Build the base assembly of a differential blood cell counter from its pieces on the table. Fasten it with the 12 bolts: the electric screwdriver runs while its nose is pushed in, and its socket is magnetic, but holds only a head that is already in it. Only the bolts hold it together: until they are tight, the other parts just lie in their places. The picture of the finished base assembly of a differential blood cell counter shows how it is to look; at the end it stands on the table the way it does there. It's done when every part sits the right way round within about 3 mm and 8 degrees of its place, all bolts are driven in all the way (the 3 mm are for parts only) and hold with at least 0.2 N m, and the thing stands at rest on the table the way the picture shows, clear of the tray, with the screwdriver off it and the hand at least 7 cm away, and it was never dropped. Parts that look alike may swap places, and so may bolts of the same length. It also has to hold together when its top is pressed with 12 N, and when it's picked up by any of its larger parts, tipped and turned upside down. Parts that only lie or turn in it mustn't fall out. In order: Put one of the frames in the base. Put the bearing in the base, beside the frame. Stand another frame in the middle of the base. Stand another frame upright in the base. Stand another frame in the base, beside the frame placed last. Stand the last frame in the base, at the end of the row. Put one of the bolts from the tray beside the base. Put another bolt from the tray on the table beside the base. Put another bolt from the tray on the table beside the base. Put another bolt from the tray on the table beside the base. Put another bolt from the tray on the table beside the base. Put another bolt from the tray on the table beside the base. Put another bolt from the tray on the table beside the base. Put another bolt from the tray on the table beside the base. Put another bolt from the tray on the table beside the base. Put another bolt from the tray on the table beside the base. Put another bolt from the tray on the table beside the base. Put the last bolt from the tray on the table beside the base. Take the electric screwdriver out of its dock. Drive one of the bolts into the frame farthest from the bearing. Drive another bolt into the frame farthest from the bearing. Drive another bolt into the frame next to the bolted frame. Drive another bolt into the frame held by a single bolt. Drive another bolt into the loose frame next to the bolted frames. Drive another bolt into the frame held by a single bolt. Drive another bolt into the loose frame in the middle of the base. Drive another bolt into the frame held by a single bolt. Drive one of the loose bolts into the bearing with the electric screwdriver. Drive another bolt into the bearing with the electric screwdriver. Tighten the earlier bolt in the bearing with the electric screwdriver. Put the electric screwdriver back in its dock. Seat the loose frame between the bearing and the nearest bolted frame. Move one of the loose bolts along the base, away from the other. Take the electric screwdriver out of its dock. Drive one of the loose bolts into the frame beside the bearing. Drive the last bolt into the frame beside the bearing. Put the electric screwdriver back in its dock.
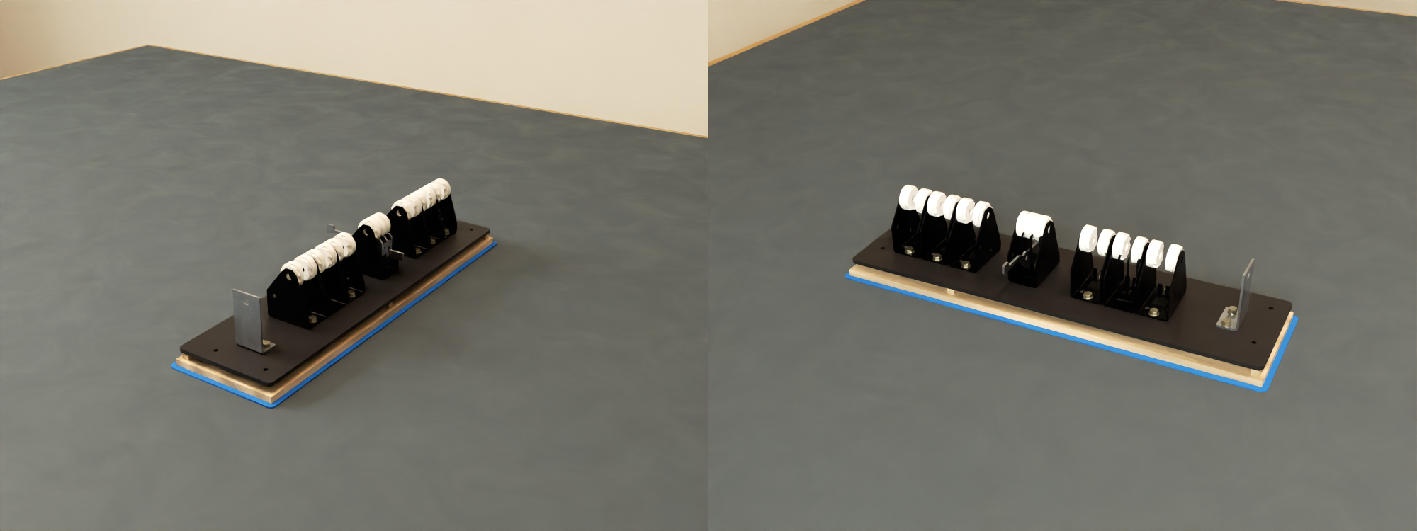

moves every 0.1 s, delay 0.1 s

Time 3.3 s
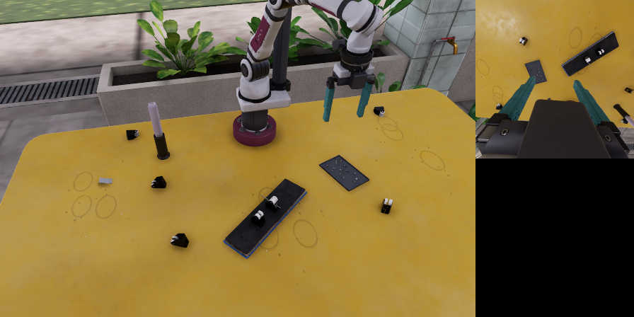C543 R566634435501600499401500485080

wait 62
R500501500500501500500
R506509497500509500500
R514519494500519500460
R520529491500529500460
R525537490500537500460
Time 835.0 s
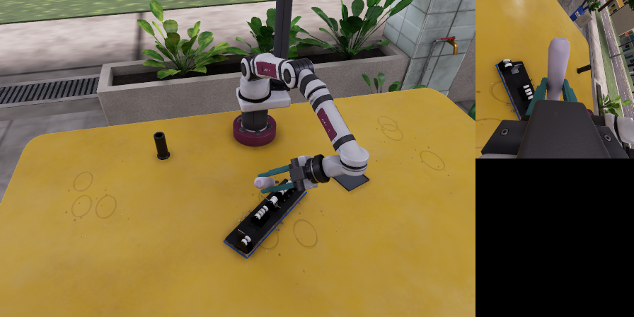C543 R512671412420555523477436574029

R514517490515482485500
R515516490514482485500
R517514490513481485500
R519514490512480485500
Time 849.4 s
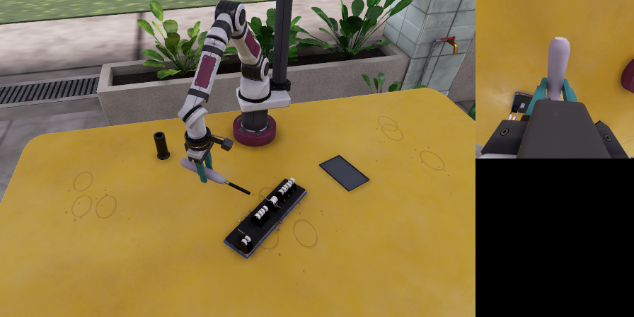C543 R472688438505599514545486588029

R494531519503521501500
R499534510502514500500
R503529504501507501500
R504520499
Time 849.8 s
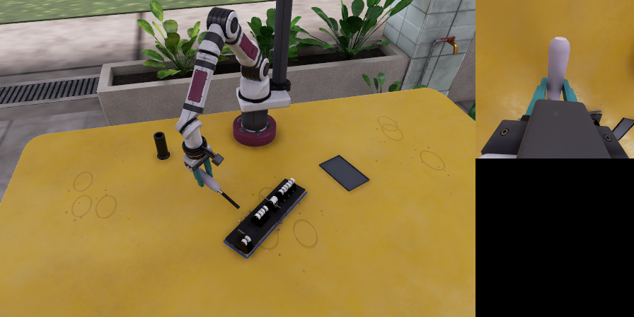C543 R471702445508598517569483571029

R503510498
hold
R501499500
hold
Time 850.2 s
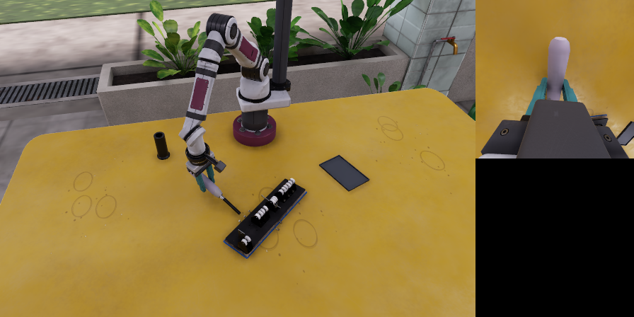C543 R472706444507598516569483570029

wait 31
R501500500
R502502500
R503504500
R503503500
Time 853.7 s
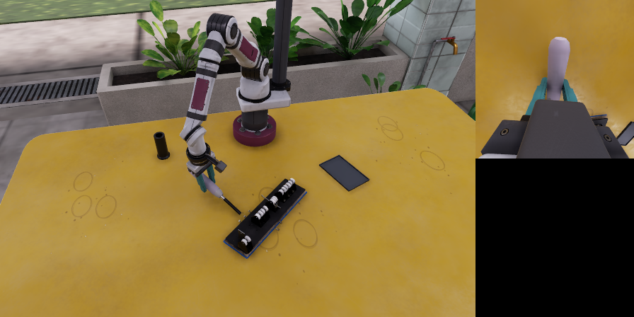C543 R472707444507598516569483571029

R503501500
hold
R501500500500500500500
hold
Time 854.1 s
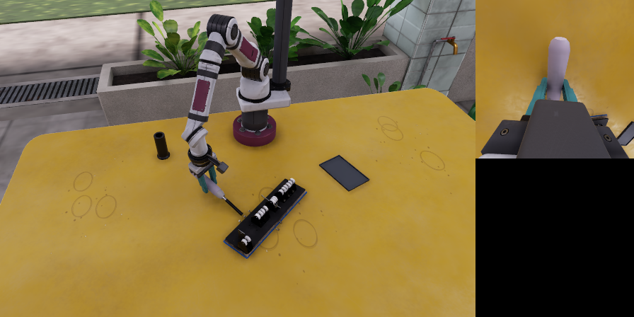C543 R473708444507598516569483570029

R500500500
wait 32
R502500499
R503500497
R503499497
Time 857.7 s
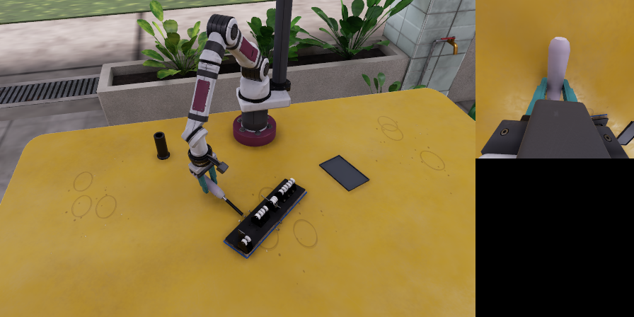C543 R474708444508598515569483571029

R502499499
R502499499
hold
R501499498
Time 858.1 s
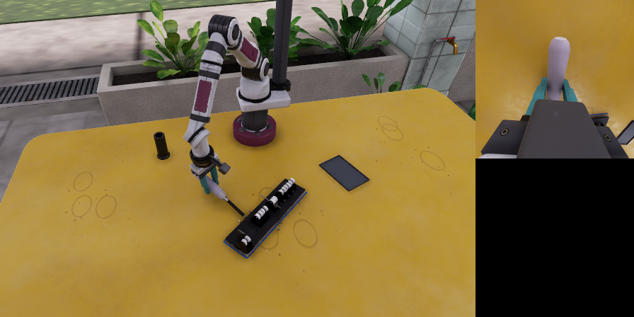C543 R475708443507598516569484570029

hold
R501499499
R502499499
hold
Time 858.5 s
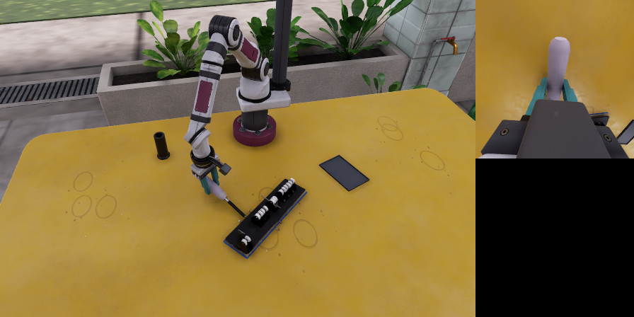C543 R475708443507598516569483570029

hold
hold
R500498501
R497497503
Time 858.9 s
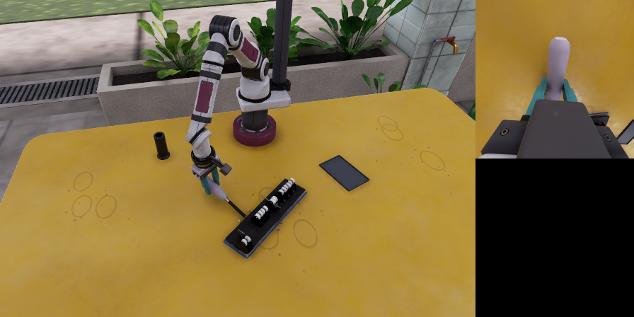C543 R476708443507598516569484570029

R494496505
R492496505
R491497505
R494498504
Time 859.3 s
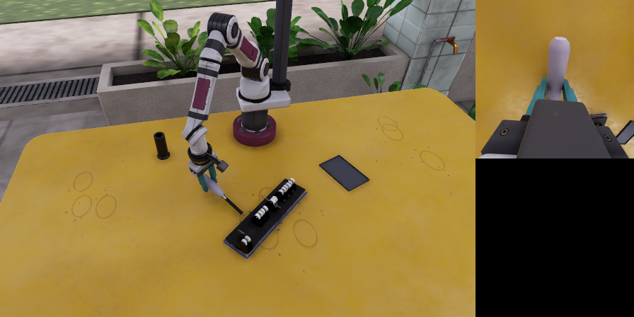C543 R473707445507598516569483570029

hold
hold
hold
hold
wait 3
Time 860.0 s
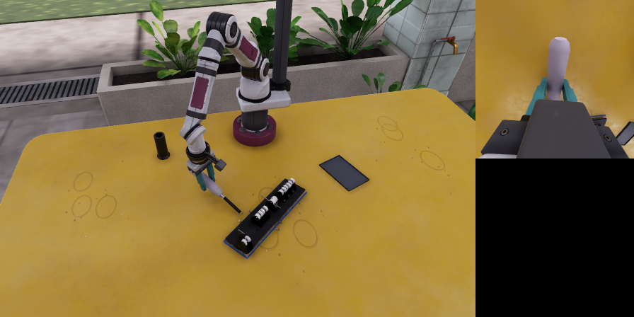C543 R472706445507598516569483570029

hold
hold
hold
hold
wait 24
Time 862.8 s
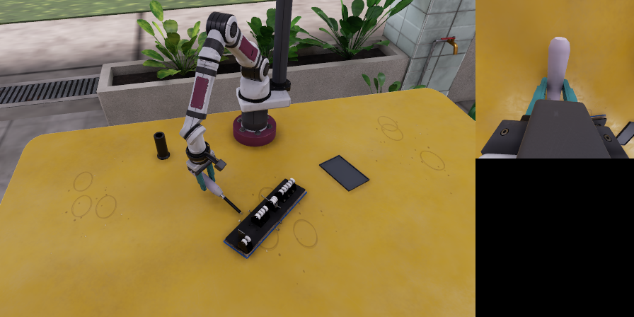C543 R472706445507598516569484570029

hold
hold
hold
hold
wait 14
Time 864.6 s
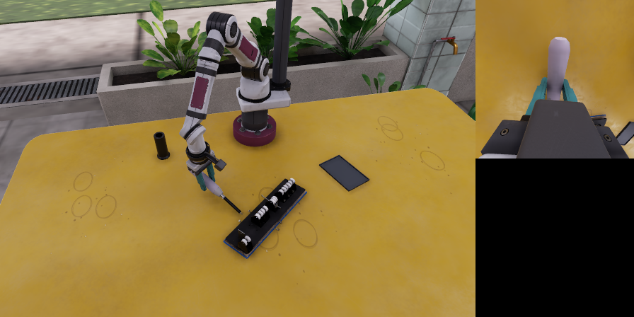C543 R472706445507598516569484570029

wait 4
R500496500
R501491500
R501486500
R499482500
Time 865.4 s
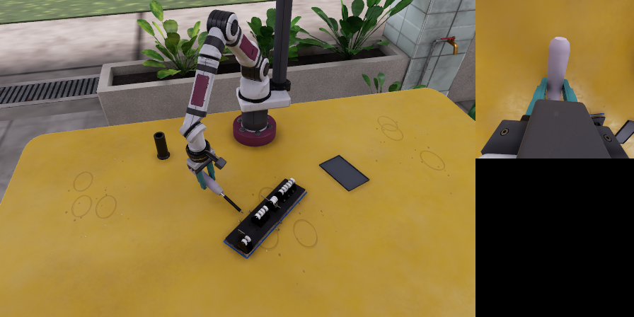C543 R472704445507598516569484571029

R500476498501499502500
R502468494501496507500
R506461488502492513500
R510455481503488517500
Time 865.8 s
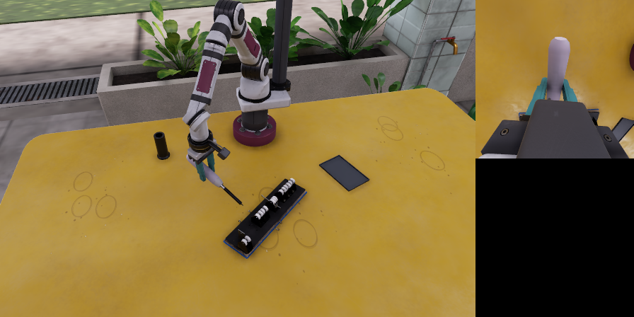C543 R473692444499599517567488573029

R514455476504486520500
R518459473505485522500
R523463472505485524500
R526467474505485524500
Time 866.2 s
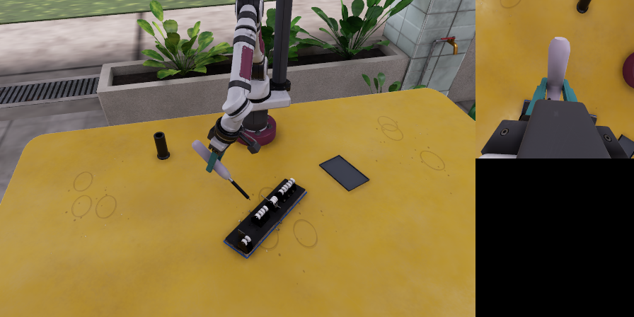C543 R479673434464591519551502586029

R529472476506485523500
R533475476507486523500
R536480477507487524500
R539485479508487525500
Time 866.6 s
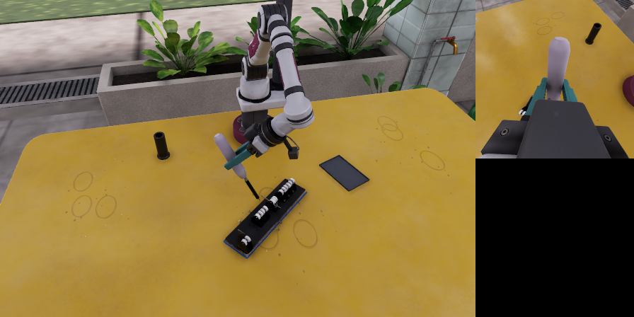C543 R494659422427566515527508596029

R541491479509488525500
R542499479509489525500
R537512484507490522500
R528523491505493516500
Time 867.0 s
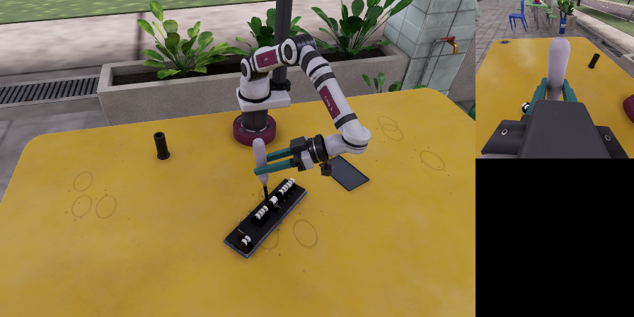C543 R509657414408538509511503599029

R516527496504496510500
R505525499
R500521500501499501500
R499516501
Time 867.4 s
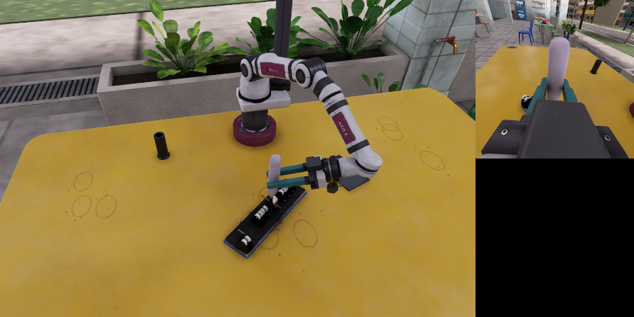C543 R515668413403525505505500600029

R499512501
R499508501
R499504501
hold
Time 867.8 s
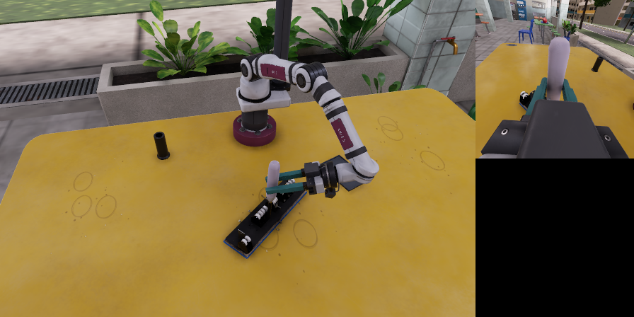C543 R514672413403525505505500600029

hold
hold
hold
hold
R500500500
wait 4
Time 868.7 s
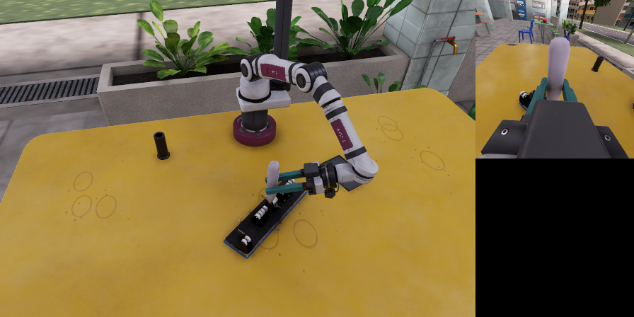C543 R514672413403525505505500600029

hold
hold
hold
hold
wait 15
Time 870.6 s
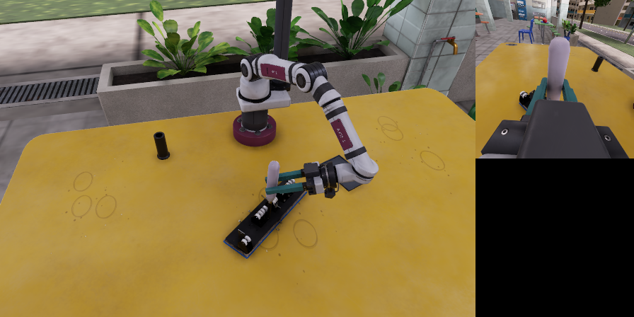C543 R514672413403525505505500600029

hold
hold
hold
hold
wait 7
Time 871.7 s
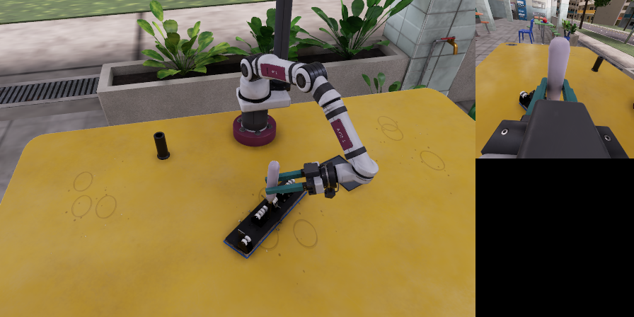C543 R514672413403525505505500600029

hold
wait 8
R499500500
R496500500
R495501500
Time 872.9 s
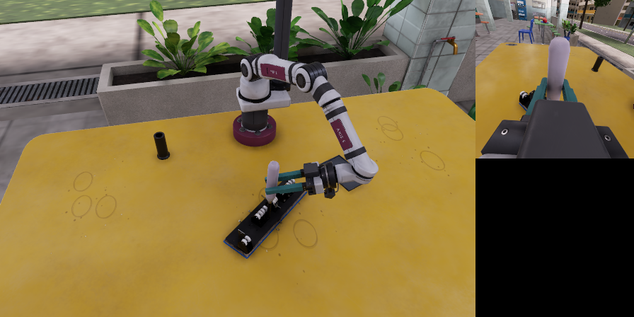C543 R514672413403525505505500600029

R497502501
R499502501
R500501500
R500501499
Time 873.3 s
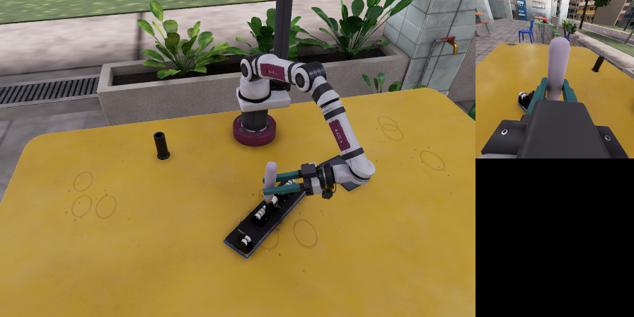C543 R513673414403525505505500600029

R499501499
R499501500
hold
R500501500
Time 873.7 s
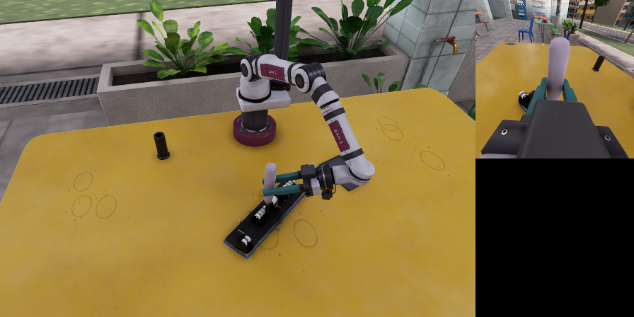C543 R513674413404526505505500600029

R500501500
R500502500
hold
hold
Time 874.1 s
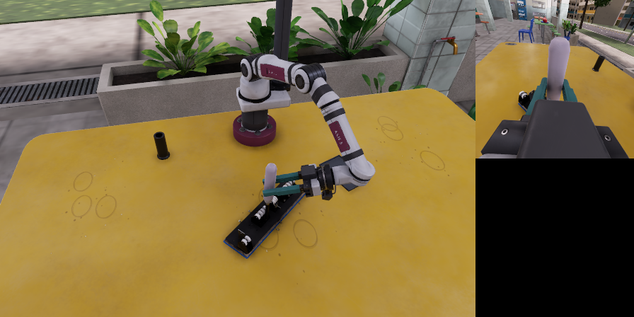C543 R513674413403525505505499600029

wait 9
R500501501
R500500501
R500500501
R499500501
hold
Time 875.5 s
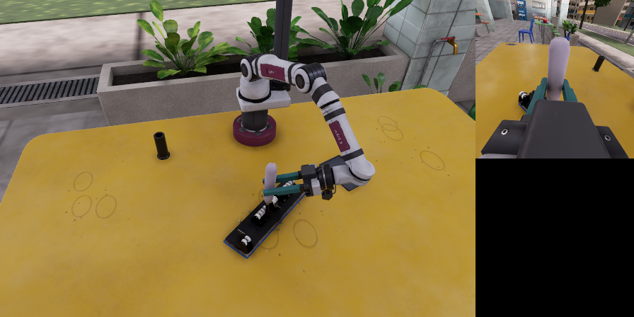C543 R513674413403525505505500600029

R498500500
R498501499
R499501499
R500501499
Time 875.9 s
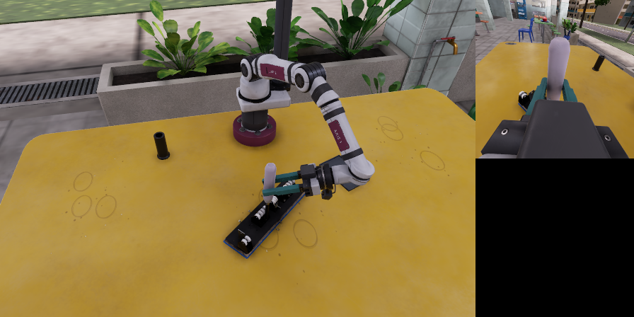C543 R512674413404526505505500600029

R501501499
hold
R501501501
R501501502
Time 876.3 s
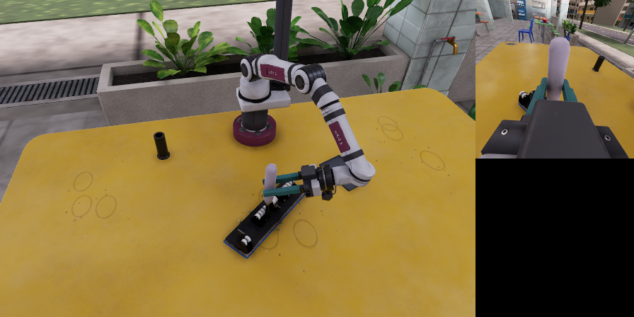C543 R513674413403525505505499600029

hold
R499501502
R498501502
R498501501
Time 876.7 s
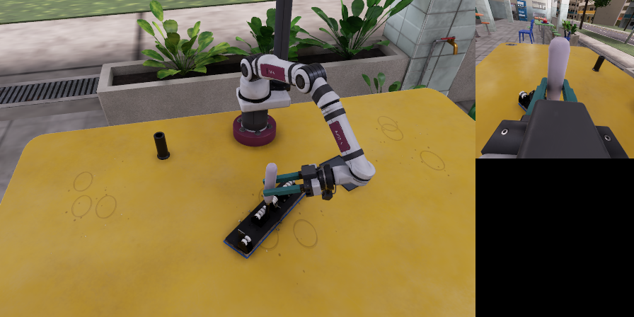C543 R513674414403525505505500600029

R499501500
R499502499
hold
hold
